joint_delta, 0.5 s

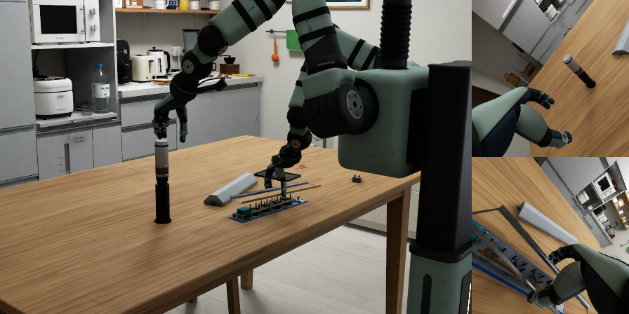R joints 121 -7 22 116 38 24 37, 478 -144 818, -1 -2 -100, 95 -31 0, 61, tips 13 2 104, 20 76 106, 5 76 105, -8 35 49. L joints 161 -9 -32 125 -31 -5 -9, 469 293 1048, 0 0 -100, -100 -1 0, 55, tips 13 -6 104, 20 -73 105, 6 -73 105, -9 -34 55. Torso joints 712. Base. Camera -569 1272 1326, 63 -74 -23, -76 -65 1

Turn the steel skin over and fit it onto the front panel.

R473504479485412559358486t501507501i500497500m500496500r500499501 L500500500500500500500499t500500500i500500500m500500500r500500500
